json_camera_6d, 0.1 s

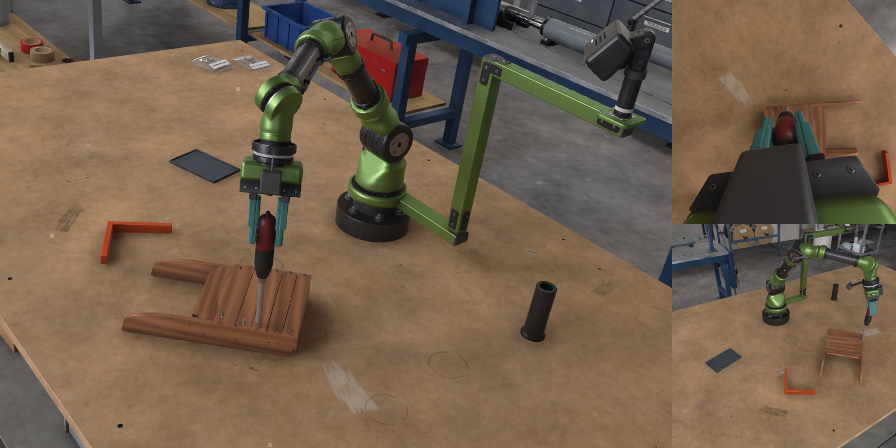R -112 19 1312, -11 96 26, -99 -9 -8, 31. Camera 1696, 11 -85 -51
{"arm": {"position": [-0.112, 0.019, 1.312], "rotation": [0.053, 0.262, -0.964, -0.993, -0.092, -0.079], "gripper": 0.031}}

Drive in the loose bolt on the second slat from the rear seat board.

{"arm": {"position": [-0.112, 0.020, 1.313], "rotation": [0.053, 0.262, -0.964, -0.993, -0.091, -0.079], "gripper": 0.000}}
